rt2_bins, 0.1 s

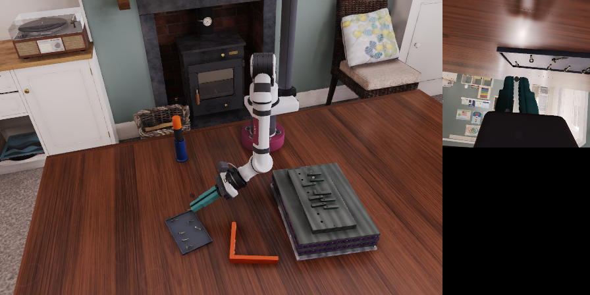R 334 -340 810, -2 -87 -50, 100 1 -5, 6. Camera 1127 -416 1604, -79 17 -59, 25 97 -5

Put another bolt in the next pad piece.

0 132 140 139 130 136 120 255
